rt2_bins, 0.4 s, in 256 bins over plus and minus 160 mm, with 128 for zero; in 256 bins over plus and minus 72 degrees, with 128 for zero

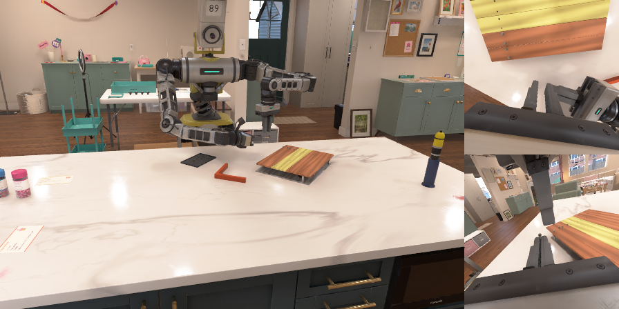R 360 178 101, -37 92 -15, 93 37 0, 2. L 369 211 142, 0 0 -100, 41 -91 0, 15. Base. Camera 1789 -300 559, -91 22 -34, 23 97 2

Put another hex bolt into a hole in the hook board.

0 128 129 128 128 128 128 255 127 119 127 128 128 125 220 128 128 128
